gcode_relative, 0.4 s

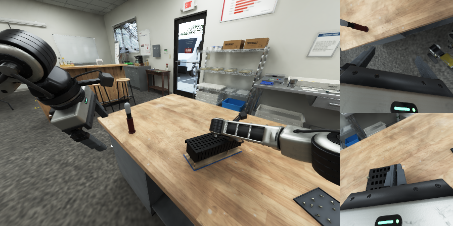R 666 -221 128, 55 -70 -45, -79 -61 0, 6. L 347 281 289, 42 0 -91, -78 -51 -36, 108. Base. Camera 129 22 481, 87 22 -45, 24 -97 0

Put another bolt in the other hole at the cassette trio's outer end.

T1 G91 G1 X1.4 Y-2.3 Z-0.1 A0.0 B0.0 C0.0 S0.0
